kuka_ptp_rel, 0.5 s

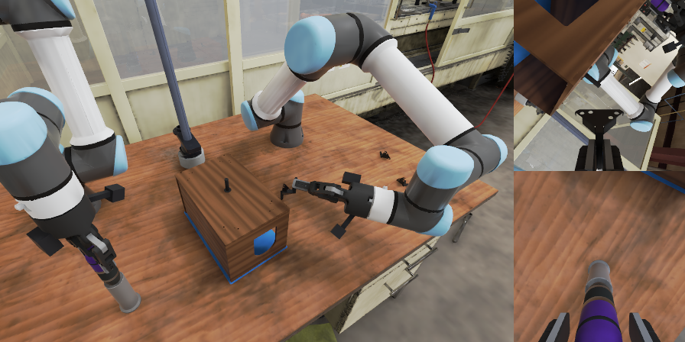R joints -4 -9 121 111 90 56, 465 -315 960, 0 0 -100, 87 50 0, 52. L joints 0 43 71 23 50 129, 521 133 974, -77 -64 3, 43 -48 77, 5. Camera 861 -183 1394, -67 38 -64, 50 87 -2

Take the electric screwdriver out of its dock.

L: PTP_REL {A1 0.65, A2 2.85, A3 -0.43, A4 -7.65, A5 -3.55, A6 12.33}
L: GRIP(0.0)
